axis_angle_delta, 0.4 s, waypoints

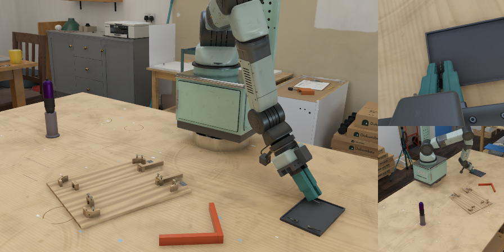R 220 394 24, 8 67 -74, 99 -12 0, 11. Camera 1094 614 485, -78 -53 -33, -57 82 2

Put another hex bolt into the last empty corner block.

position: 0.4 0.0 -0.1; rotation: -0.51 -0.72 -0.47 0.3; gripper: 1.0
